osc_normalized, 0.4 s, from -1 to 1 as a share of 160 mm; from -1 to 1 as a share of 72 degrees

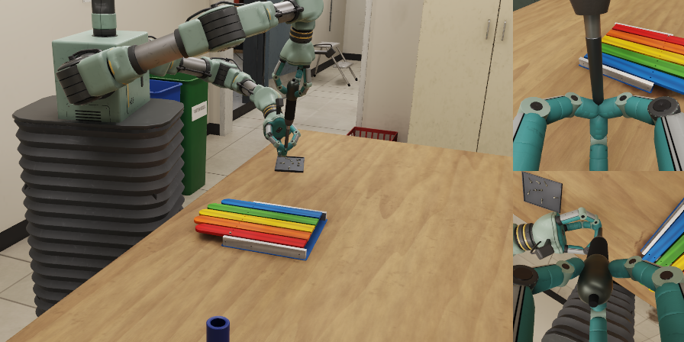R 537 49 1082, -11 24 -96, -26 -94 -21, 28, tips 0 -25 144, 18 10 143, -18 10 143. L 523 92 893, 32 -85 -42, -77 -49 41, 0, tips 0 8 133, 6 -4 134, -7 -3 132. Base. Camera 621 -1565 1421, -10 94 -34, 99 12 2

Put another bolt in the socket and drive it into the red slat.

[0.000, 0.000, 0.000, 0.000, 0.000, 0.000, 0.81, 0.000, 0.000, 0.000, 0.000, 0.000, 0.000, 0.000, 0.000, 0.000, 0.005, -0.005, -0.008, -0.055, -0.020, -0.001, 1.00, 0.000, 0.000, 0.000, 0.010, -0.022, 0.011, -0.007, -0.007, 0.004, 0.000, 0.000, 0.000]
